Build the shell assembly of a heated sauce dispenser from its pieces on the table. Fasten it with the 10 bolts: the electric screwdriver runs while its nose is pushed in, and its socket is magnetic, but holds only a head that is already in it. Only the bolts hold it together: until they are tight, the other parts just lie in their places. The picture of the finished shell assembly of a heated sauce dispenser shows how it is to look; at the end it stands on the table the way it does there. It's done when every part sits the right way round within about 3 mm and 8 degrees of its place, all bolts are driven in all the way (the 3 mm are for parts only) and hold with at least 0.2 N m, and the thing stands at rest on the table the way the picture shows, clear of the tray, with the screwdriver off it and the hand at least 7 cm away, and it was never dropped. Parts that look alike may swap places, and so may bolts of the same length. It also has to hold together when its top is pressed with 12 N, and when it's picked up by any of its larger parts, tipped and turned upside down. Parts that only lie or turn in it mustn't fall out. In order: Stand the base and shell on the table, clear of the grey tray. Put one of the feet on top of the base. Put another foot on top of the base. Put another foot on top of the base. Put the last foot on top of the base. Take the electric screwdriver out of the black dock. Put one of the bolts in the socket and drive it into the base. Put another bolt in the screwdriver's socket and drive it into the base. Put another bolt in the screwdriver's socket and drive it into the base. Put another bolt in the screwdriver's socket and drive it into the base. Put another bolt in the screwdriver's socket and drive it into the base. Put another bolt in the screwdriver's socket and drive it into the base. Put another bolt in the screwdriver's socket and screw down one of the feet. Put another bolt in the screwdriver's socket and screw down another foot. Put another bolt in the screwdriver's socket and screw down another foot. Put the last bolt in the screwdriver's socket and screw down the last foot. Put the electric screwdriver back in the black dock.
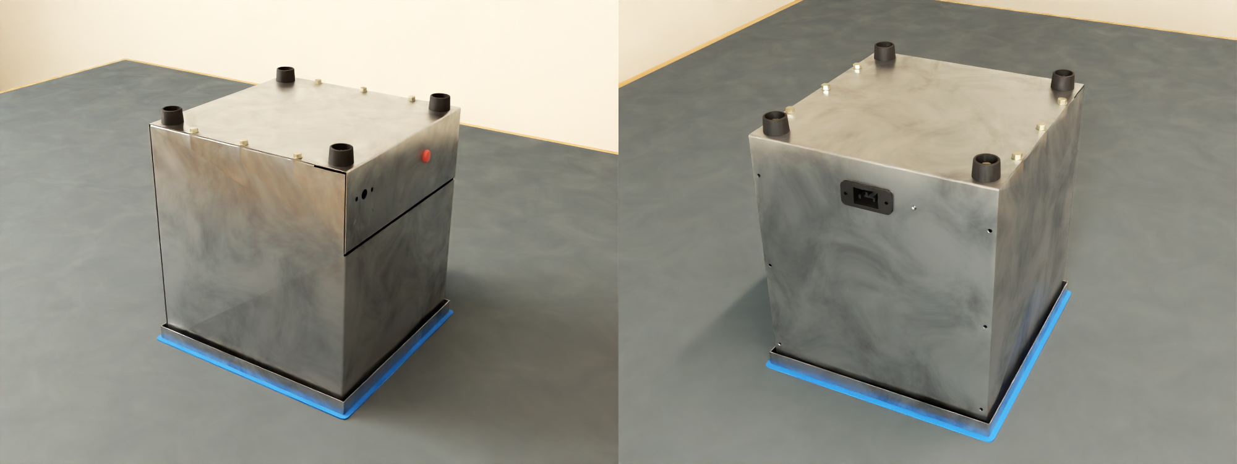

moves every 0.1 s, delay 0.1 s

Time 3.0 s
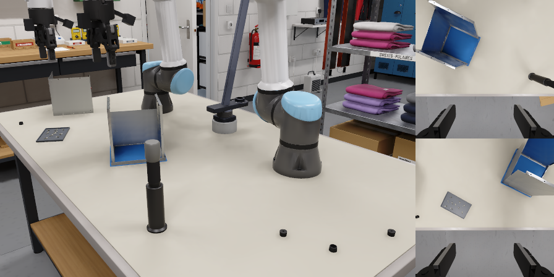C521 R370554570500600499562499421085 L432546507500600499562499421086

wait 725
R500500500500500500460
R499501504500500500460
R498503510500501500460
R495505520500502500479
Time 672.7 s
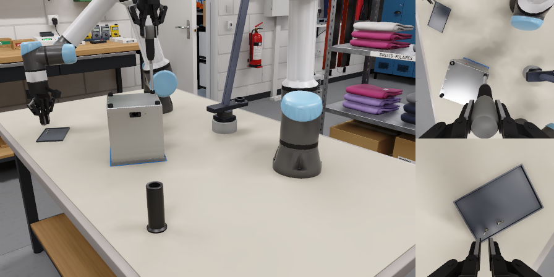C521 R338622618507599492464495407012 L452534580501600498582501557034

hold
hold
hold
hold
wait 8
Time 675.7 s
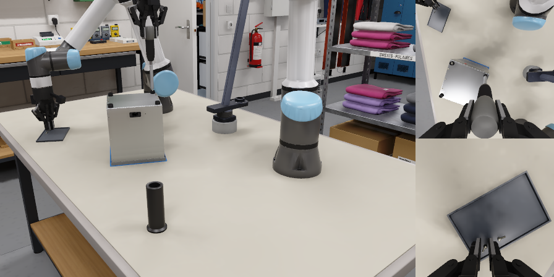C521 R343627615507599492464495407012 L452535580501600498582501557034

R500502500
R500502500 L500500500
R500503500 L500501500
L500501500
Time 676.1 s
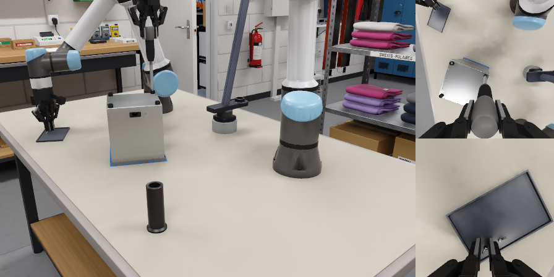C521 R343628615507599492464495407012 L452535580501600498582501557034

hold
hold
R500502500500500500494
hold
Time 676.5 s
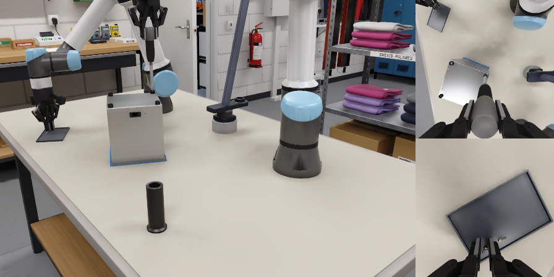C521 R343628615507599492464495407011 L452535580501600498582501557034

hold
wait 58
R501501500
R501497500 L500500501
R504494499 L500501501
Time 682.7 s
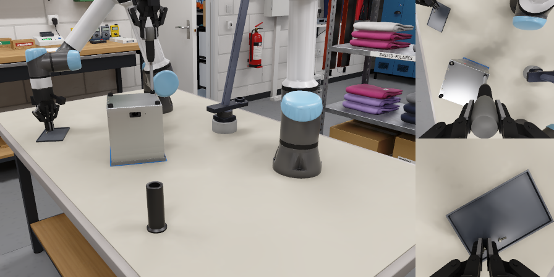C521 R343628615507599492464495407006 L452535580501600498582501557034

R510494497 L500501501
R514497495 L500501500
R511502496 L500500500
R505506499
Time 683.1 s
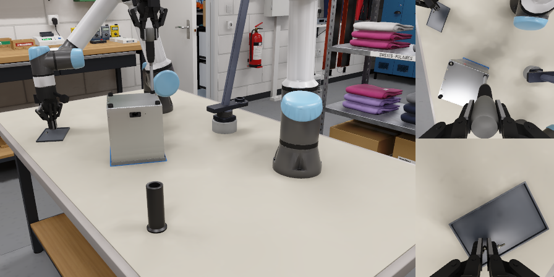C521 R348626614507599492464495407006 L452536580501600498582501557034

R502505500
R501503499
R500501499
R500500500500500500506 L500500500
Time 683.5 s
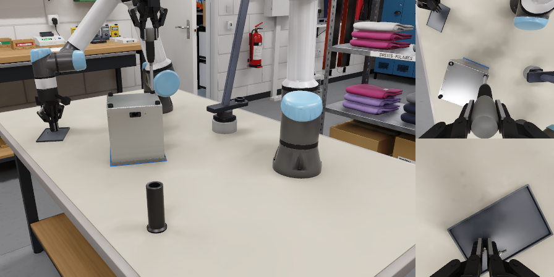C521 R348628613507599492464495407006 L452536580501600498582501557034

hold
hold
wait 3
R499500500501501501500
R497500501502506502500
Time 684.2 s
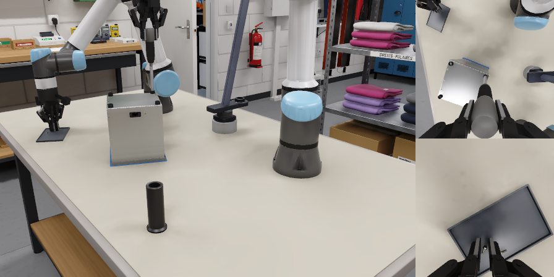C521 R348628613507599492464495407012 L452536580501600498582501557034

R496500502502511504500
R495500502503513505500
R495499503503513505500 L500500500
R495499503503513505500
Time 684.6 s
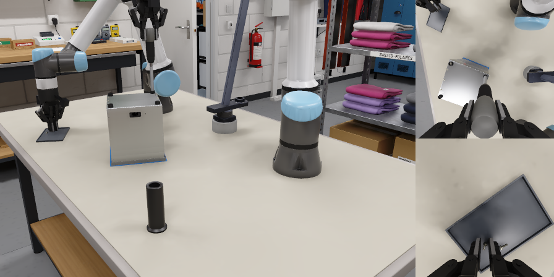C521 R347628614501600495452496412012 L452536580501600498582501557034

R496500503503514505500 L500500500
R496500504503514505500
R497500504503512505500
R498500503502507503500
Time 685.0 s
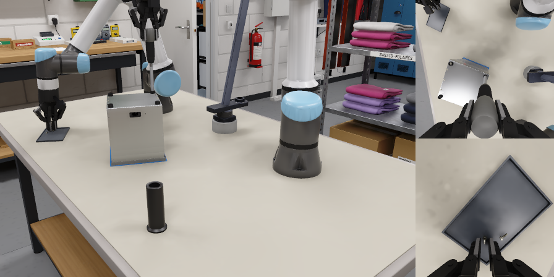C521 R345628615493600500435495424012 L452536580501600498582501557034

R500501501501502501500
R500502500
R500502500
R500502500
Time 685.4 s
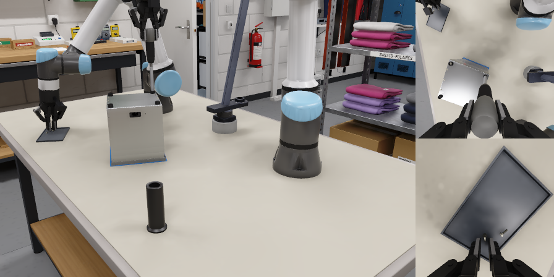C521 R344628616491600502431495428013 L452536580501600498582501557034

R500502500500500500494
hold
hold
hold
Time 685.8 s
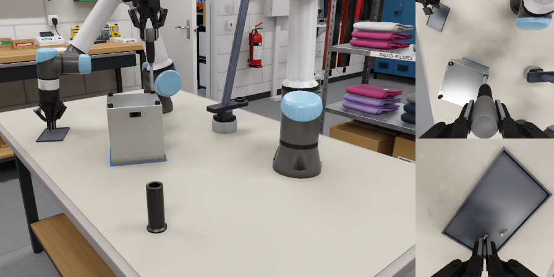C521 R344628616491600502431495428003 L452536580501600498582501557034

R500503500500500500495
hold
hold
hold
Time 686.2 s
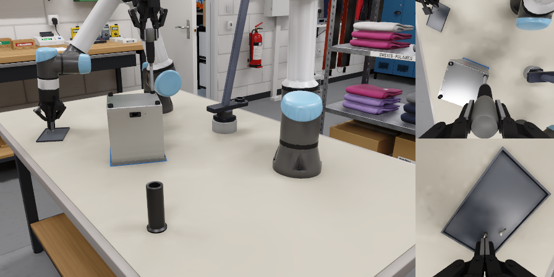C521 R344628616491600502431495428000 L452536580501600498582501557034

hold
hold
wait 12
R501503500 L500501500
R501500500 L500502500
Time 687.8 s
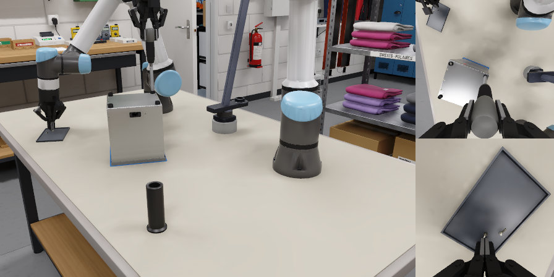C521 R344628616491600502431495428000 L452536580501600498582501557034

R501494500501500499514 L500504500
R500487500502500499503 L500506500
R500484500503500498500 L500506500
R499489499503500496500 L500505500
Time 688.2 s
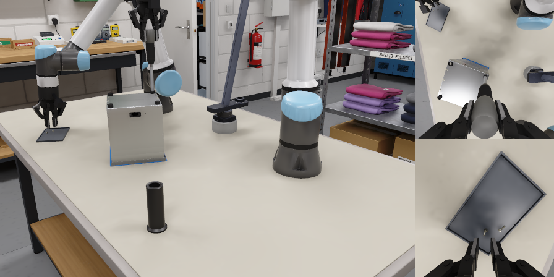C521 R344624616492600504431497428009 L452537580501600498582501557034

R499496499503500496500
R500500500
R500500500501500499500
hold
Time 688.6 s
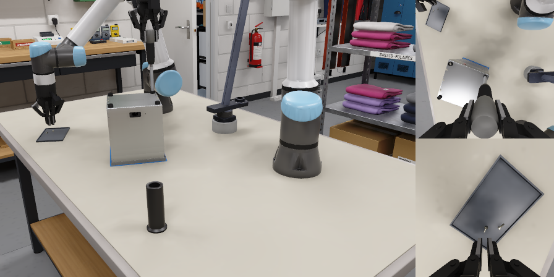C521 R344622616496600507431502428008 L452537580501600498582501557034

R500500500
L500504500
hold
hold
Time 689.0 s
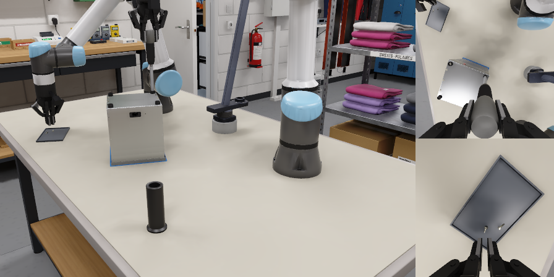C521 R344622616496600508431503428008 L452538580501600498582501557034

hold
L500504500
hold
hold
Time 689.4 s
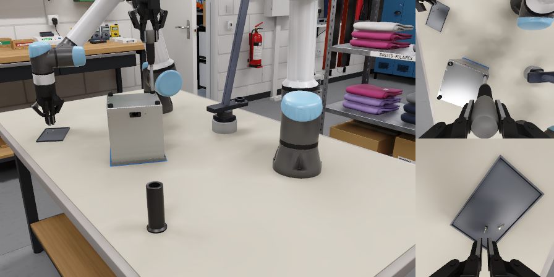C521 R344622616496600508431503428008 L452538580501600498582501557034

L500504500
hold
hold
hold
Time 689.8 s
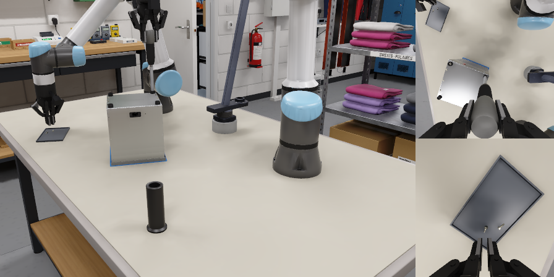C521 R344622616496600508431503428008 L452538580501600498582501557034

hold
L500504500
hold
hold
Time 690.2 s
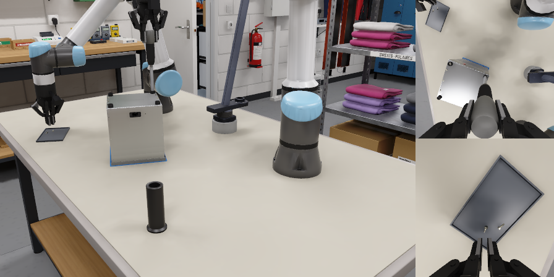C521 R344622616496600508431503428008 L452538580501600498582501557034

hold
L500504500
hold
hold
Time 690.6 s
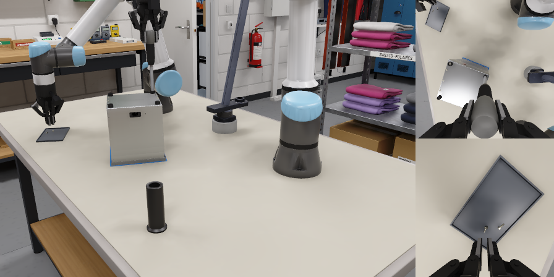C521 R344622616496600508431503428008 L452538580501600498582501557034

hold
hold
hold
L500504500
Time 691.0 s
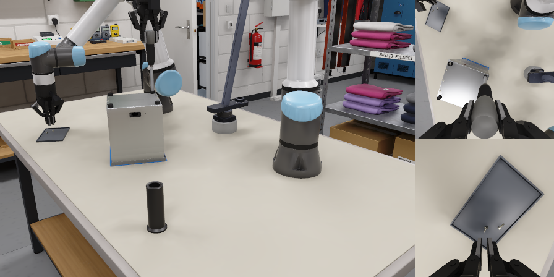C521 R344622616496600508431503428008 L452538580501600498582501557034

hold
hold
hold
hold
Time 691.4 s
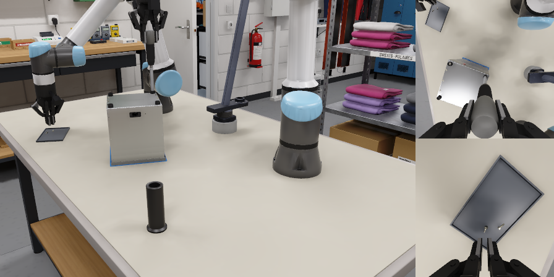C521 R344622616496600508431503428008 L452538580501600498582501557034

hold
hold
hold
hold
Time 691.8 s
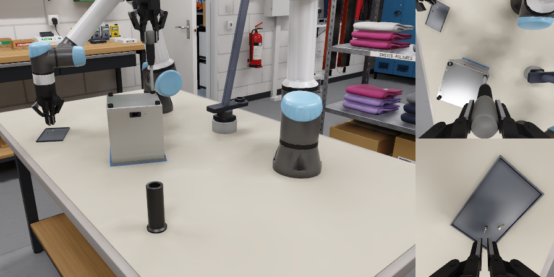C521 R344622616496600508431503428008 L452538580501600498582501557034

L500504500
hold
hold
hold
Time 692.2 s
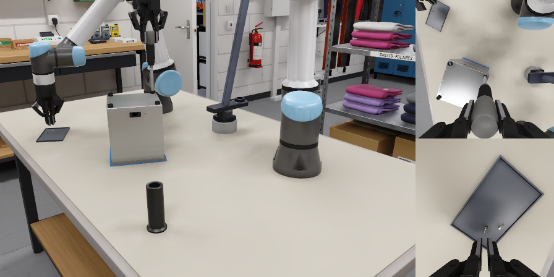C521 R344622616496600508431503428008 L452538580500600498581501558034

hold
L500504500
hold
hold
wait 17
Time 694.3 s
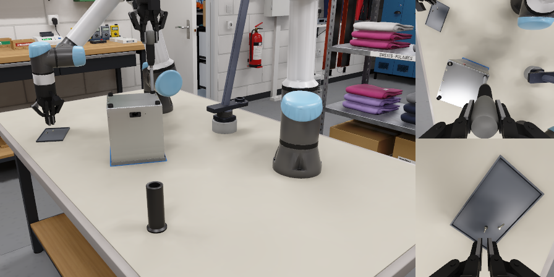C521 R344622616496600508431503428008 L452538580500600498582501557034

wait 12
R500500500500501500500 L500502500
R500501500500503500500 L500499500
R500503500500507500500 L500495500
R501506500500510500500 L500492500
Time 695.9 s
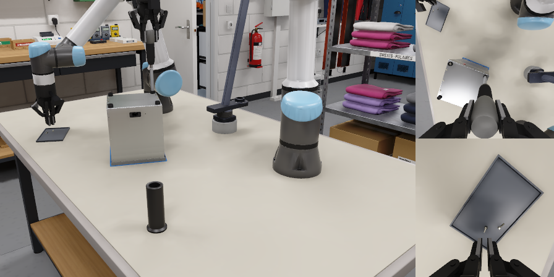C521 R344623616497600508428503431008 L452537580501600498582501557034

R501507500500512500500 L500484499
R501507500500513500500 L501478499
R501506500500511500500 L501479499
R501506500500507500500 L500485499
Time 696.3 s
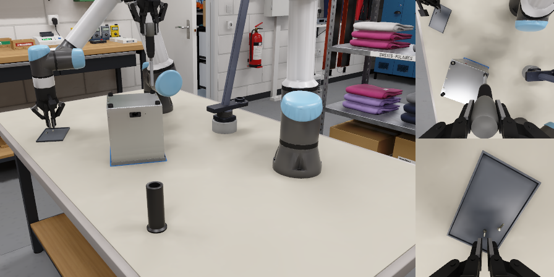C521 R345625616498600508417503445008 L453531580500600498582501557034

R501505500 L500492499
R500504500
R500502500
R500502500
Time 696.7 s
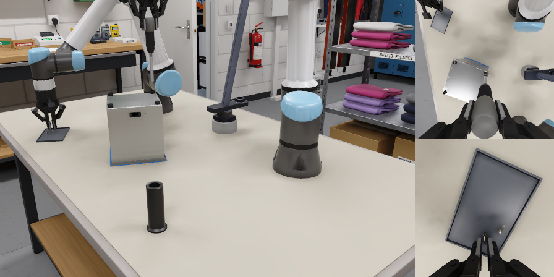C521 R345627616499600508414503448008 L453528580501600498582501557034

R500502500
R500502500
R500502500
R500502500
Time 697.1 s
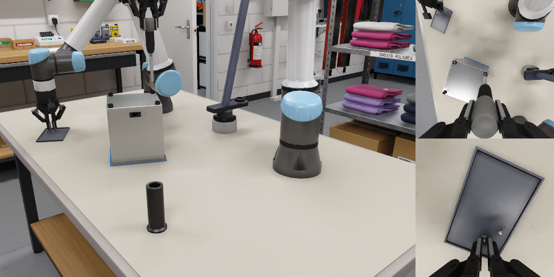C521 R345628616498600508415503448008 L453528580501600498582501557034

R500502501
R500502501500500500503
R500502501500500500503
R500502500501500500497
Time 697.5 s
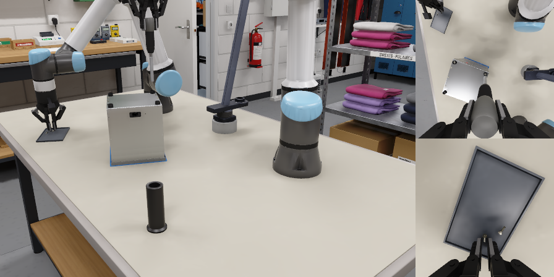C521 R345628616498600508415503448011 L453528580501600498582501557034

hold
hold
hold
R501502500500500500497
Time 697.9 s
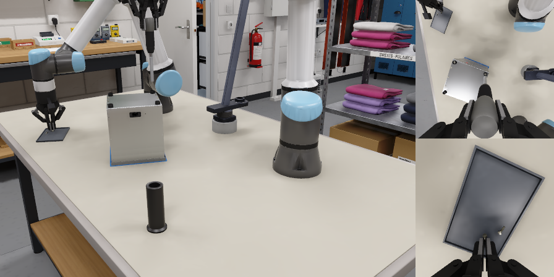C521 R345628616498600509415503448003 L453528580501600498582501557034

hold
hold
hold
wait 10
R501498501 L497499502
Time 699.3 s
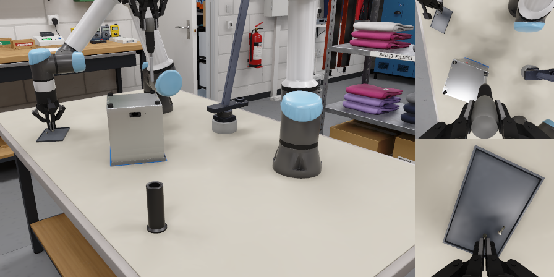C521 R345628616498600508415503448002 L453528580501600498582501557034

R501492501 L492499504500501500500
R504482499498501498500 L483499508500502500500
R510472497495501495500 L474499512500502500500
R523469496490502490500 L466499516500503500500
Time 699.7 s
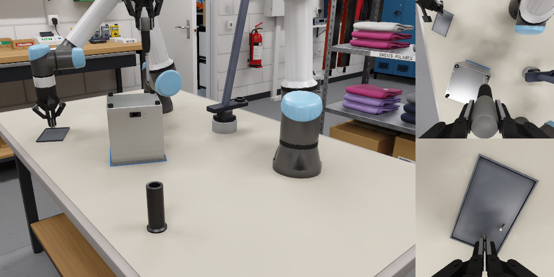C521 R346623616500600506414503449002 L447528583500600498583501556034

R537472494484503483500 L460499518500504500500
R544474493480503479500 L457499520501504500500
R545474493480503479500 L457498520501504500500
R546473492479503478500 L457498520500504500500
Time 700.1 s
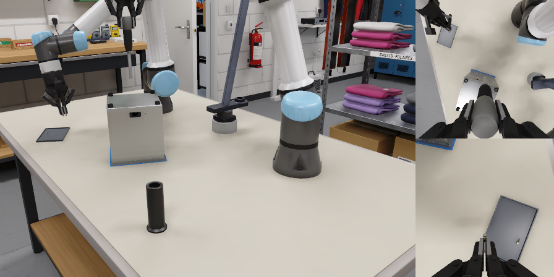C521 R362611613523596483414512450002 L430527591501600498586500551034

R545473492479503477500 L456499520500504500500
R545473493479504477500 L461501518501503500500
R545473493479504478500 L469503515501503500500
R546473493479503478500 L480506510
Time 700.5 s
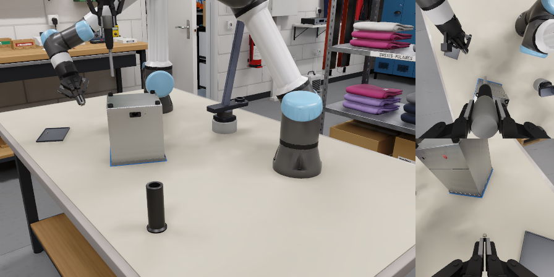C521 R382599610548575454417522449002 L412527599501600498589500546034

R546472493479503478500 L492509504
R542474493480503479500 L498506501500500501500
R536477494482502481500 L500502500
R527483496487501485500
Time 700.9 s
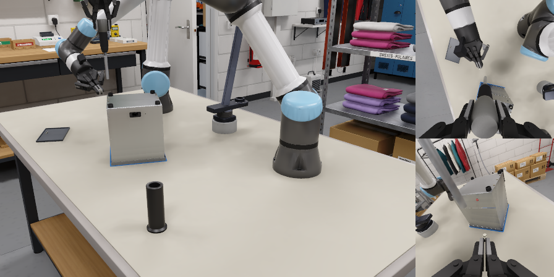C521 R401588607563542434422531445002 L409530601501600498589500545034

R517489498491501490500
R509494499
R503498499498500497500
hold
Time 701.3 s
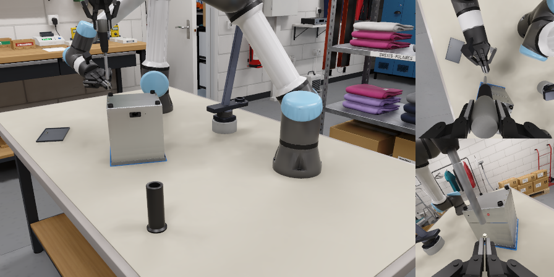C521 R408583606566527430425533443002 L409530601500600498589501545034

hold
hold
hold
hold
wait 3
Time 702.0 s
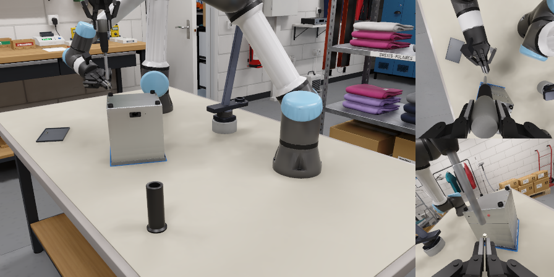C521 R408583606566526430425534443002 L409530601500600498589501545034

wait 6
L500499500500499500500
L501499500500498500500
L501500501500495500500
L501499501500492500500
L500499501500491500500
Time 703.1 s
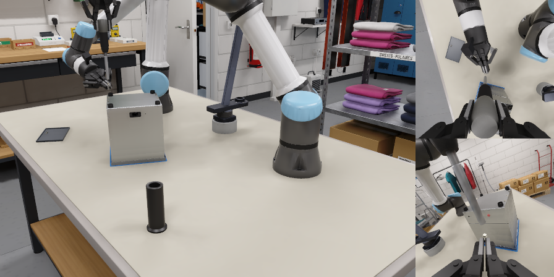C521 R408583606566526430425534443002 L409530601500600498587501549034

L500499500500492500500
L500500500500495500500
hold
hold
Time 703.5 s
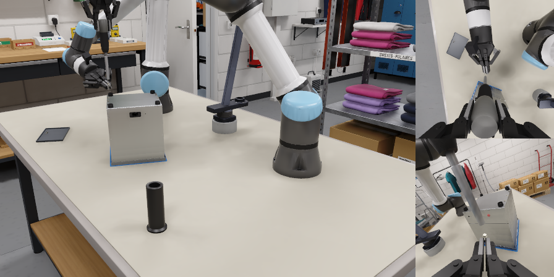C521 R408583606566526430425534443002 L409530601501600498581501558034

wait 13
L500499501
L500500504
L499502506
L499504505
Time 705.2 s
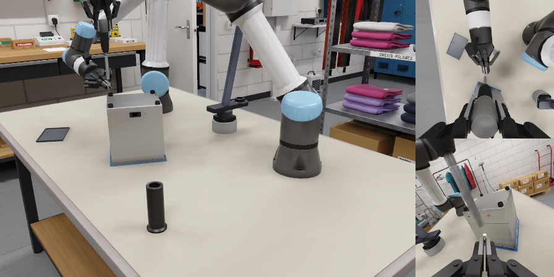C521 R408583606566526430425534443002 L409531602501600498581501558034

L499505504
L500504502
L500503500
L500502500
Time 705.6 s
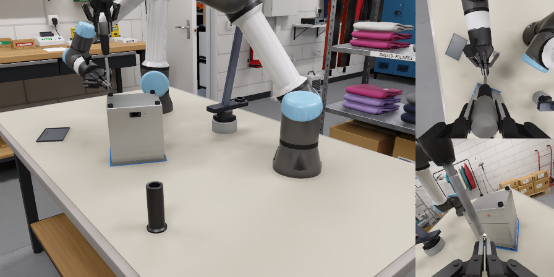C521 R408583606566526430425534443002 L409533603501600498581501558034

L500502500
L500501500
L500501500
L499501499
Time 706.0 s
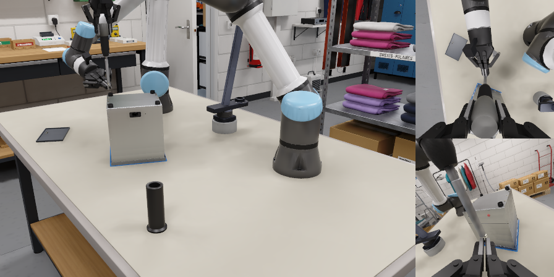C521 R408583606566526430425534443002 L408534603501600498581501558034

hold
L499500499
L499500499
L498500499
